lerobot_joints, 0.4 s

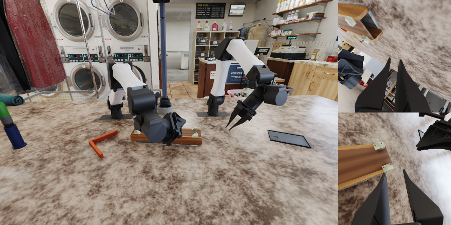R joints 28 52 54 68 28 37, 390 59 882, -37 81 -46, 29 57 77, 28. L joints -16 5 117 48 39 -41, 366 268 841, 31 -71 -63, 59 66 -46, 14. Camera 922 -11 1167, -91 4 -41, 5 100 -1
{"right_j1.pos": 27.8, "right_j2.pos": 52.4, "right_j3.pos": 53.9, "right_j4.pos": 67.8, "right_j5.pos": 27.7, "right_j6.pos": 37.0, "right_grip.pos": 37, "left_j1.pos": -15.6, "left_j2.pos": 5.3, "left_j3.pos": 116.8, "left_j4.pos": 48.0, "left_j5.pos": 39.5, "left_j6.pos": -40.9, "left_grip.pos": 19}

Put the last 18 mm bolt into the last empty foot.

{"right_j1.pos": 27.8, "right_j2.pos": 52.4, "right_j3.pos": 53.9, "right_j4.pos": 67.8, "right_j5.pos": 27.7, "right_j6.pos": 37.0, "right_grip.pos": 37, "left_j1.pos": -24.5, "left_j2.pos": 10.4, "left_j3.pos": 110.2, "left_j4.pos": 54.0, "left_j5.pos": 49.7, "left_j6.pos": -24.0, "left_grip.pos": 19}
